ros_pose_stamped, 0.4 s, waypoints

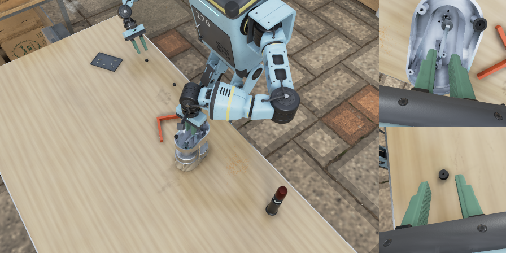R 273 -344 53, 0 67 -74, 100 -1 0, 34. L 435 307 217, 0 1 -100, 25 -97 -1, 18. Base. Camera 878 887 1327, -33 -44 -83, -80 60 0
right_pose: {position: {x: 0.2734, y: -0.3440, z: 0.0527}, orientation: {x: -0.662, y: -0.658, z: -0.255, w: 0.253}}
right_gripper: {position: 0.0337}
left_pose: {position: {x: 0.4355, y: 0.3074, z: 0.2172}, orientation: {x: -0.992, y: -0.128, z: 0.000, w: 0.003}}
left_gripper: {position: 0.0178}
base: {forward: 0.0000, left: 0.0000, turn_left: 0.000}

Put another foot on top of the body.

right_pose: {position: {x: 0.2734, y: -0.3093, z: 0.0162}, orientation: {x: -0.662, y: -0.658, z: -0.254, w: 0.253}}
left_pose: {position: {x: 0.4353, y: 0.3071, z: 0.2227}, orientation: {x: -0.992, y: -0.128, z: 0.001, w: 0.003}}
base: {forward: 0.0000, left: 0.0001, turn_left: 0.000}
